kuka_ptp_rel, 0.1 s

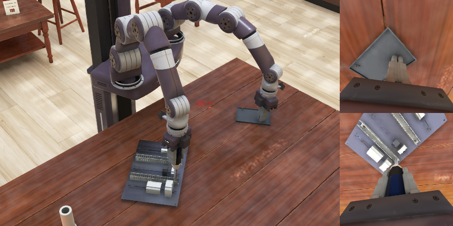R joints 34 22 28 91 -1 40 -18, 396 -415 146, 0 -1 -100, 26 97 -1, 33. L joints -10 60 18 59 6 46 -119, 556 87 16, -4 -7 -100, 83 -56 1, 2. Torso joints 668. Base. Camera 860 -1362 1218, -35 68 -64, 89 46 1

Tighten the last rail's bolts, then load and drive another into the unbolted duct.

R: GRIP(0.4)
L: PTP_REL {A1 0.00, A2 -0.56, A3 0.01, A4 0.34, A5 -0.02, A6 0.20, A7 0.03}
L: GRIP(0.0)
